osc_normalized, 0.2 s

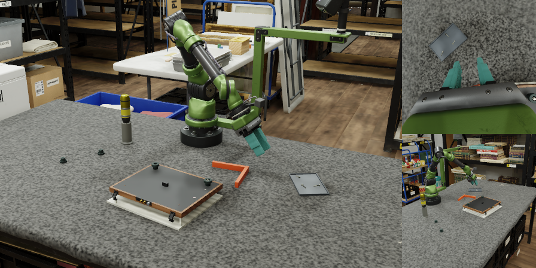R 272 349 132, 3 60 -80, 100 -5 0, 38. Camera 1615 794 731, -84 -41 -36, -44 90 1

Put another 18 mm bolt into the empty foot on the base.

[-0.077, 0.127, -0.033, 0.117, -0.012, -0.179, 0.44]
